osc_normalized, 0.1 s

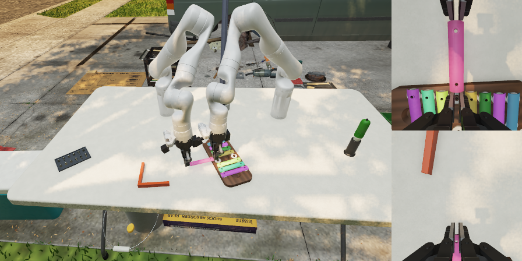R 516 -153 63, -1 3 -100, -93 -36 0, 6. L 467 -28 60, 1 -3 -100, -93 -36 0, 7. Camera 1209 -29 790, -78 -9 -62, -9 100 -3

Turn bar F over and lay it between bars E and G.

[-0.039, 0.104, 0.001, 0.000, 0.000, 0.000, 0.81, -0.042, 0.103, 0.002, 0.007, -0.003, 0.015, 0.80]
